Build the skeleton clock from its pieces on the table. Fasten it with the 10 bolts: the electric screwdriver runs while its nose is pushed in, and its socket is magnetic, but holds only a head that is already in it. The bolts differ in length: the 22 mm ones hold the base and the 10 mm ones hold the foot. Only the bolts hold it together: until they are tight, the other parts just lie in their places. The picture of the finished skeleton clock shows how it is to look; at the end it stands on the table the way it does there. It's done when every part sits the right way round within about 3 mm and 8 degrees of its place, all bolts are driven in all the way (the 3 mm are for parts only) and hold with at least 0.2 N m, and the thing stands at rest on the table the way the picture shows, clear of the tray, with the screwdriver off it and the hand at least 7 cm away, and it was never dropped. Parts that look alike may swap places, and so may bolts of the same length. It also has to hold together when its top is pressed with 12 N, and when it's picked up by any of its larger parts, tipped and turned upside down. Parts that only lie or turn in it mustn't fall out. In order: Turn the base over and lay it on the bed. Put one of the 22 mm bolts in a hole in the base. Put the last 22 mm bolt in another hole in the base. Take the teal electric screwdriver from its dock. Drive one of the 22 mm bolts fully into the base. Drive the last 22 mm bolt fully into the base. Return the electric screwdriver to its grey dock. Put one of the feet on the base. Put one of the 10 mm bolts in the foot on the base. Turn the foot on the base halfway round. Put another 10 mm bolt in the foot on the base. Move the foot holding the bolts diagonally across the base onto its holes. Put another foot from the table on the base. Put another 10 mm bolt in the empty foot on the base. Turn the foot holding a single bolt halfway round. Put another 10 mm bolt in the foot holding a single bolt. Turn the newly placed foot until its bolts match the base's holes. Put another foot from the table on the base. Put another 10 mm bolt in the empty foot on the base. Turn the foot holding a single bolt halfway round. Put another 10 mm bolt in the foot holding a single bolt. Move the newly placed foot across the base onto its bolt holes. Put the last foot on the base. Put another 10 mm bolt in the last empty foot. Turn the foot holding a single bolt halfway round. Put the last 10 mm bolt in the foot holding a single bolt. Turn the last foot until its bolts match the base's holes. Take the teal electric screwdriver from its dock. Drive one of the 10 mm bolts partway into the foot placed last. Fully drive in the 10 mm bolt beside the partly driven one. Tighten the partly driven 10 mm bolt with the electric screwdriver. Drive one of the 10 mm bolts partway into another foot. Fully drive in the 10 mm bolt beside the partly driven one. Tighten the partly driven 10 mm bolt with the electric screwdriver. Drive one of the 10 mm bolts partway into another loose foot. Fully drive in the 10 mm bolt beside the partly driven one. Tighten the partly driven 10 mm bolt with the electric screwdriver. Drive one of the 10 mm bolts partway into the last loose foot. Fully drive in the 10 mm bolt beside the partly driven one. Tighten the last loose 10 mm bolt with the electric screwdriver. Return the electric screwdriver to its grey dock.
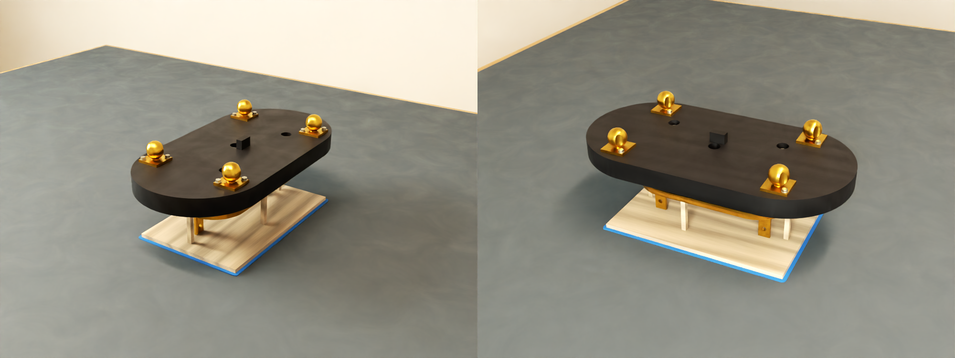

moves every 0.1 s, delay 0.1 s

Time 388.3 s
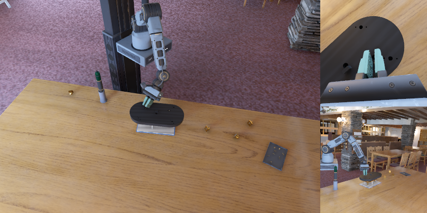C546 R481739479452569446425500567009e490638556

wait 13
R500499501
R500497501501500500500
R500496501504501497500
R498498499509501492500
R497500498513500489500
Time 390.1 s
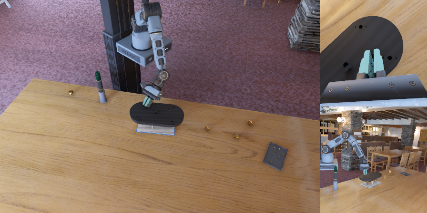C546 R481738479452570447426499567006e489637557

R497500498514500488500
R498500497514500488500
R499501497513500489500
R498501498514500488500
R498501498515500486500
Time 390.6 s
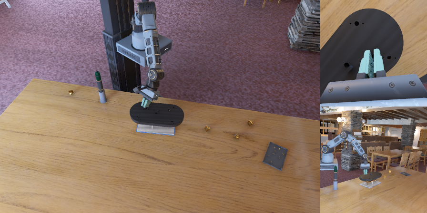C546 R480738478470590469426499567006e483637556

R498500498516499485500
R499500497517499485500
R499500497517500485500
R498500498515500487500
R498499499511500490500
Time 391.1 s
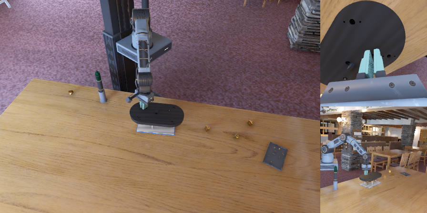C546 R479738476497600498426499567006e476644549

R500499499508500493500
R500499500505500495500
R500500500
hold
hold
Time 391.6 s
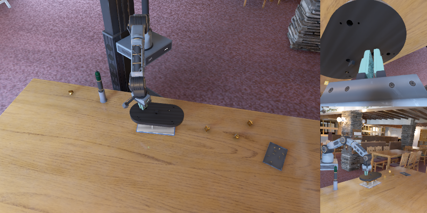C546 R479738476510599512425499566006e472650546

hold
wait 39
R500503500
R500505500
R500505500
R500505500
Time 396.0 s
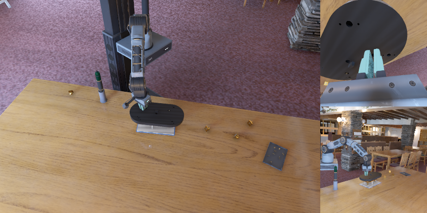C546 R479739476509599511425499566006e472651546

R500504500
hold
hold
R500500500
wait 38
R500499500
R500498500
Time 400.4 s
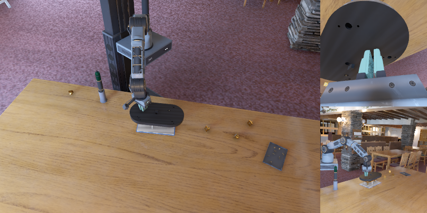C546 R479741476509599511425499566006e472652545

hold
hold
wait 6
R500501500
R500502500
R501502500
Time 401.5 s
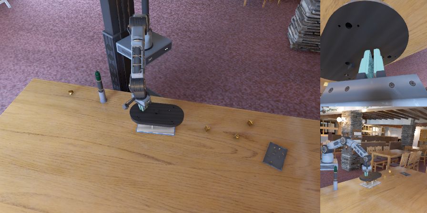C546 R479741476509599511425499566006e472652545

hold
R500500500
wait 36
R500499500
R500498500
hold
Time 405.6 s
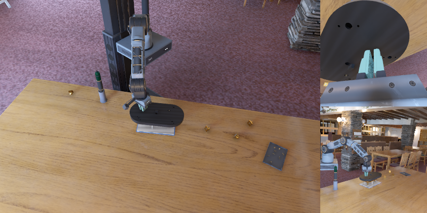C546 R479741476509599511425499566006e472652545

hold
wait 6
R500501500
R501502500
hold
R500500500
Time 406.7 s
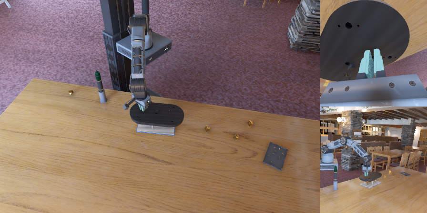C546 R479741476509599511425499566006e473652545

hold
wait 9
R500498500
R500496500
R500494500
R500495500
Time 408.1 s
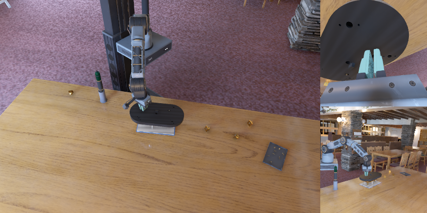C546 R479740476509599511425499566006e473651545

hold
hold
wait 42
R500503500499500500500
R500505500499500499500
R500504501
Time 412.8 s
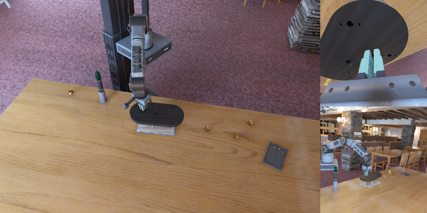C546 R479740476510599511425500566006e472651546

R499503500
R500502500
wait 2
R500500500
hold
R500501500
hold
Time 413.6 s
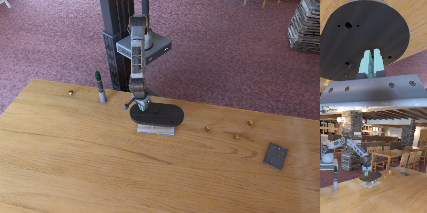C546 R479741476510599511425501566006e472651546

R500502500
R500502500
R500502500
hold
R500501500
